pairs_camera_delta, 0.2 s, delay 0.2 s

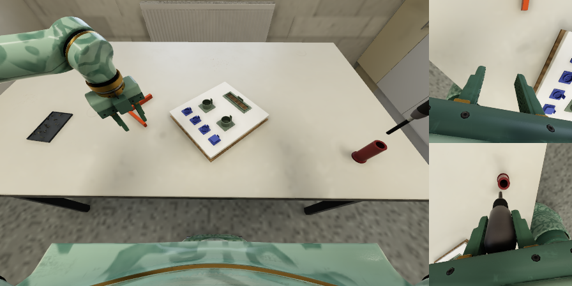R 509 -113 323, 0 53 85, 25 82 -52, 34. L -239 -63 462, 0 52 85, 77 -54 33, 46. Base. Head 0 58. Camera 511, 0 -53 -85

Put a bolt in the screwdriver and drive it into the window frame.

R: position x=-1 y=-1 z=+0 rotation rx=+0.0 ry=+0.1 rz=-0.1 grip=-34 | L: position x=-1 y=+0 z=+1 rotation rx=-0.1 ry=+0.1 rz=-0.1 | base forward=+36 left=+58 turn_left=-0.1
